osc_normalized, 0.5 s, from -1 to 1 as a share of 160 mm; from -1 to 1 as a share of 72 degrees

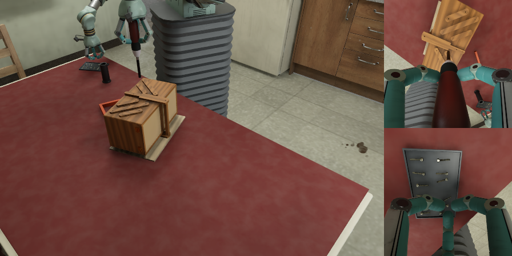R 515 -240 47, -3 -7 -100, -86 -51 6, 12, tips 0 -14 133, 12 7 132, -12 7 133. L 414 487 402, 1 0 -100, 99 16 1, 27, tips 0 24 132, 17 -11 131, -17 -11 131. Base. Camera 627 1545 835, -29 -74 -61, -93 38 -1

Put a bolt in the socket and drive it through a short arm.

[0.025, 0.025, 0.022, 0.020, 0.001, 0.274, 0.83, 0.000, 0.000, 0.000, 0.000, 0.000, 0.000, 0.000, 0.000, 0.000, 0.000, 0.000, 0.000, 0.000, 0.000, 0.000, 0.82, 0.000, 0.000, 0.000, 0.000, 0.000, 0.000, 0.000, 0.000, 0.000, 0.000, 0.000, 0.000]
